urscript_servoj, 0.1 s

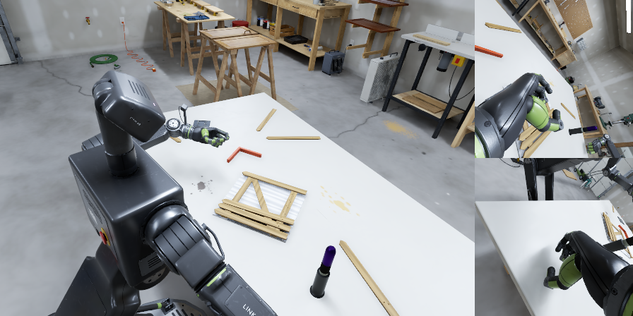R joints 20 66 -13 45 90 -110 -143, 277 -597 25, 0 1 -100, -33 95 0, 23, tips 17 21 106, 16 74 108, 6 44 74, -10 40 66, -21 39 60. L joints 12 50 -6 98 120 -47 34, 495 227 248, 0 -100 0, -98 0 20, 24, tips 16 -20 107, 16 -75 107, 6 -43 74, -10 -40 66, -21 -39 59. Torso joints 401. Base. Camera -164 -607 942, 54 60 -59, 76 -64 4
servoj([0.3435, 1.1522, -0.2338, 0.7906, 1.5725, -1.9218, -2.4951]) # right
rq_move(194) # right
set_thumb([0.017, 0.021, 0.106]) # right
set_index([0.016, 0.074, 0.108]) # right
set_middle([0.006, 0.044, 0.074]) # right
set_ring([-0.010, 0.040, 0.066]) # right
set_little([-0.021, 0.039, 0.060]) # right
servoj([0.2125, 0.8717, -0.1032, 1.7146, 2.0861, -0.8234, 0.5928]) # left
rq_move(190) # left
set_thumb([0.016, -0.020, 0.107]) # left
set_index([0.016, -0.075, 0.107]) # left
set_middle([0.006, -0.043, 0.074]) # left
set_ring([-0.010, -0.040, 0.066]) # left
set_little([-0.021, -0.039, 0.059]) # left
set_torso([0.401])
set_base([0.000, 0.000, 0.0000])

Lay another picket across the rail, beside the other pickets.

servoj([0.3346, 1.1551, -0.2291, 0.8023, 1.5781, -1.9196, -2.4873]) # right
rq_move(195) # right
set_index([0.016, 0.074, 0.107]) # right
set_little([-0.021, 0.039, 0.059]) # right
servoj([0.2120, 0.8703, -0.1006, 1.7098, 2.0899, -0.8278, 0.5883]) # left
rq_move(192) # left
set_base([0.000, -0.033, 0.0944])
